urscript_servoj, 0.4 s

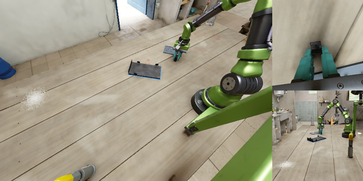R joints 34 34 17 109 -25 47 39, 376 -131 16, -2 2 -100, 87 50 0, 20. Camera 37 463 531, 43 -28 -85, -55 -84 0
servoj([0.5847, 0.5914, 0.2970, 1.9099, -0.4425, 0.8129, 0.6821])
rq_move(200)

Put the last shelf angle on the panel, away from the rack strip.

servoj([0.6100, 0.5166, 0.3637, 1.9131, -0.4734, 0.9096, 0.4776])
rq_move(222)
